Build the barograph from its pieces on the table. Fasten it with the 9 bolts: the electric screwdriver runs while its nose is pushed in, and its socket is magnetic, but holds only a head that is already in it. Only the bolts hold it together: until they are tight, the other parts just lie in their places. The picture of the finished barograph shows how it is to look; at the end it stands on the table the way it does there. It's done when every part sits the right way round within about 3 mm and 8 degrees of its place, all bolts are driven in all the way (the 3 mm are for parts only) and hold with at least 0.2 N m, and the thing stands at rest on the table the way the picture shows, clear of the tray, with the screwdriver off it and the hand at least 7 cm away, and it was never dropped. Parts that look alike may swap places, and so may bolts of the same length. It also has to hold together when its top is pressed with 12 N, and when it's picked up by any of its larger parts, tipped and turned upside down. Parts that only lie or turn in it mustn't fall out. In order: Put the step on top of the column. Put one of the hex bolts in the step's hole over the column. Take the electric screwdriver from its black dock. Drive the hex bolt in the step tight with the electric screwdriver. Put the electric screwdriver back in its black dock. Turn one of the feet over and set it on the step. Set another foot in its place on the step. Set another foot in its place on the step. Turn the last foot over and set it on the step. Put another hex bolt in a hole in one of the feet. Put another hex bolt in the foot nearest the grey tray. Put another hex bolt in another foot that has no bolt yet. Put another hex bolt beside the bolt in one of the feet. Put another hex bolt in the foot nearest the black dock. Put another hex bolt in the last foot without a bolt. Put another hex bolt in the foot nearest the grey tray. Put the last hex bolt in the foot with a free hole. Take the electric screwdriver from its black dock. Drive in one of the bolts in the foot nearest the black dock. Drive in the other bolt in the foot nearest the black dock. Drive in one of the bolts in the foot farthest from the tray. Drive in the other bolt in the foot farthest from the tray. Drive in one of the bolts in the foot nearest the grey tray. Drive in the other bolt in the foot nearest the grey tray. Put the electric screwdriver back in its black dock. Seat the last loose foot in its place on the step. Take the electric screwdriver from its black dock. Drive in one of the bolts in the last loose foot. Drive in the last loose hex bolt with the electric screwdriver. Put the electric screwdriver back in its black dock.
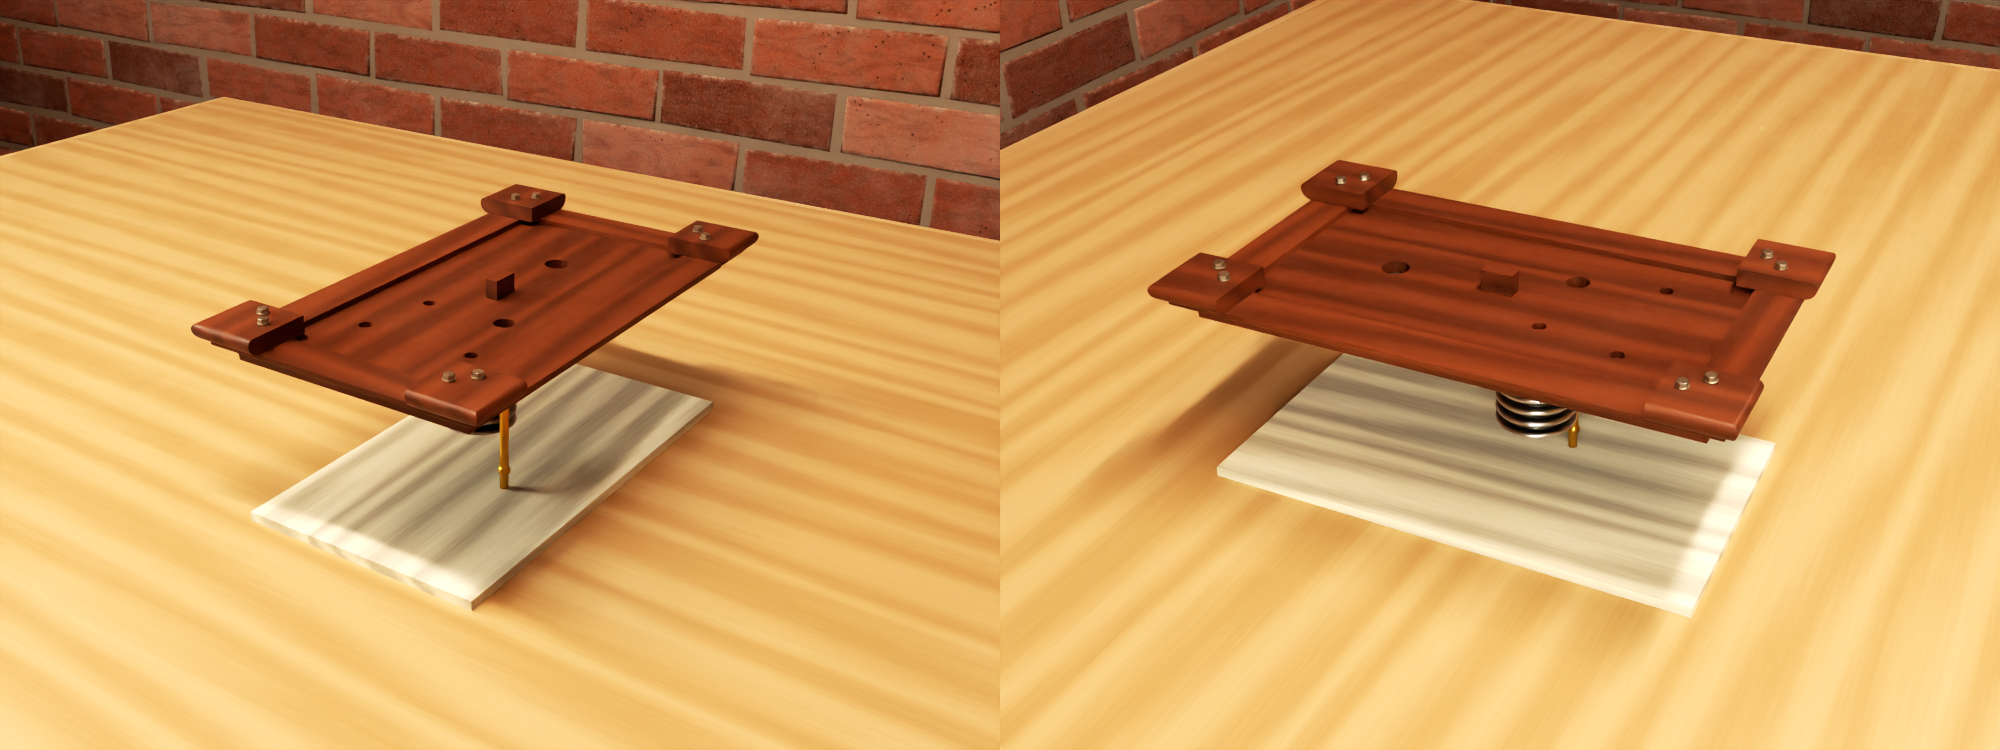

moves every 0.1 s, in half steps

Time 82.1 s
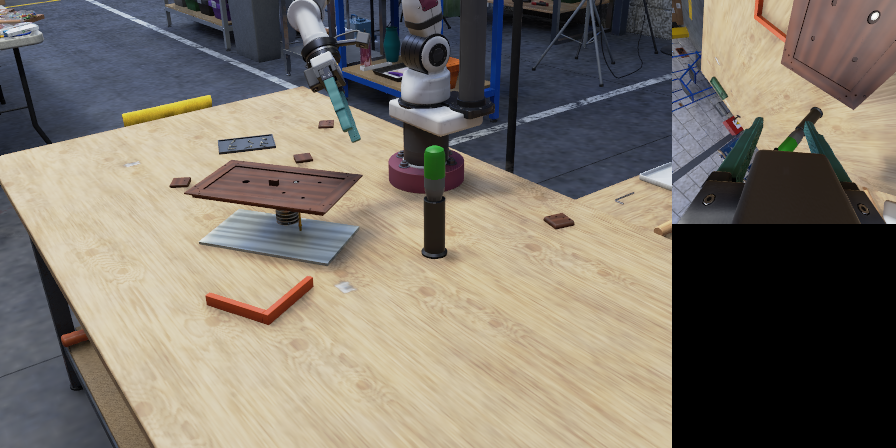C527 R500617554529575440513559580060

R558492482507438548500
R559496484506438546500
R558500486505436545500
R559502488506436542505
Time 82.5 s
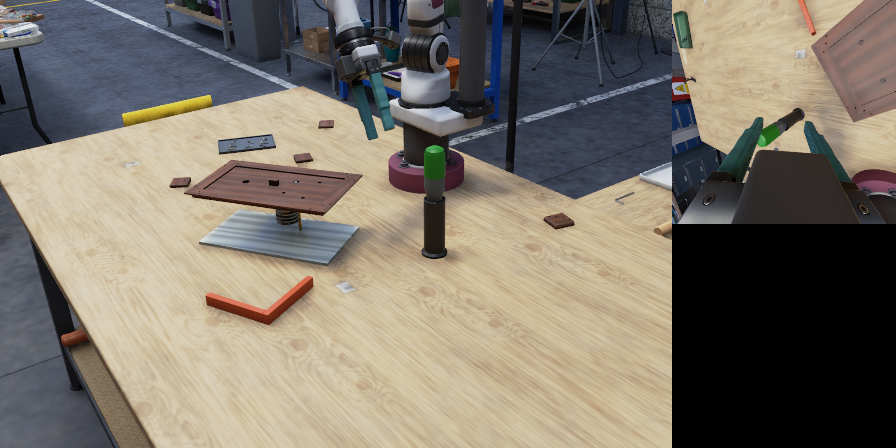C527 R513616551523587457455548575060

R557502489507434541500
R556502492507434541500
R555502494506434539497
R556502496509434536500
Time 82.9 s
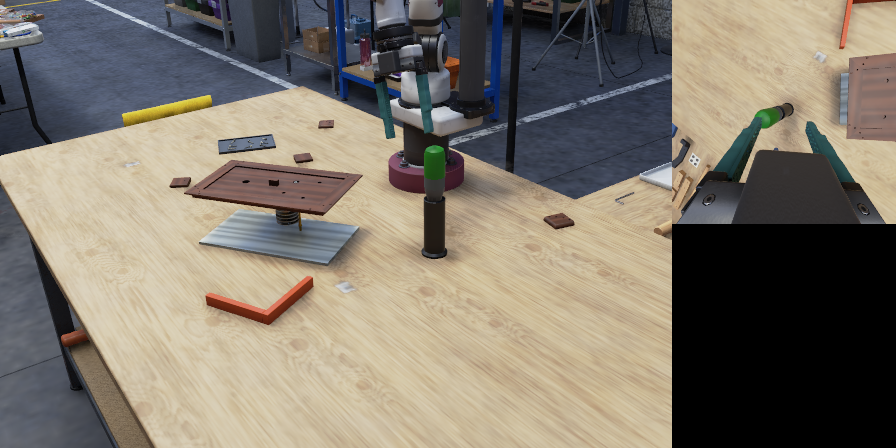C527 R525616549511595471413523544065

R552502496510438533500
R543506496507446528500
R529518494506464517500
R513524495504484507500
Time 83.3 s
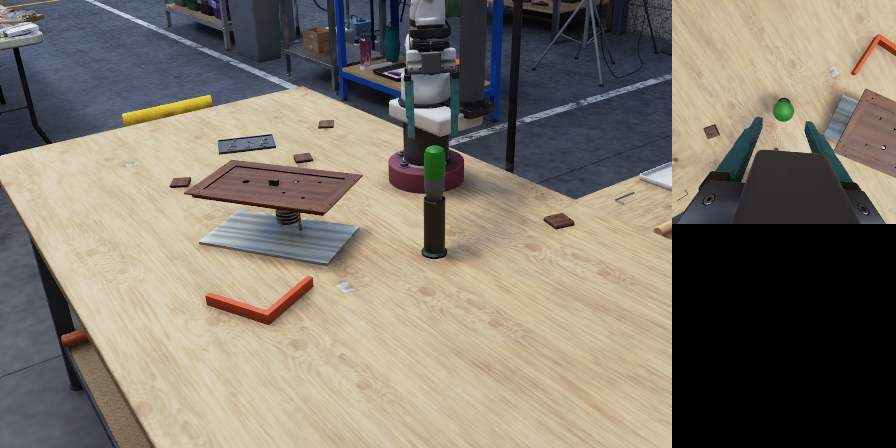C527 R534618548500598479400502509062

R505514497501494502500
hold
hold
R500500500
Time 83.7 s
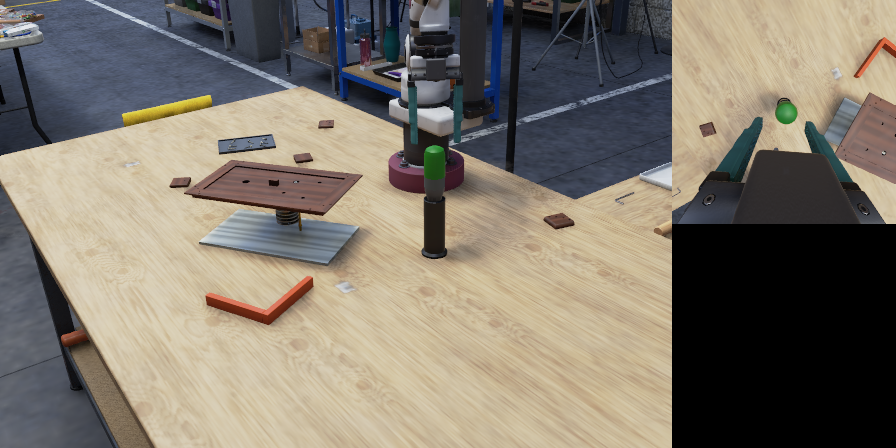C527 R534620548499598480400501506062

hold
hold
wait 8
R500506500
R497524495
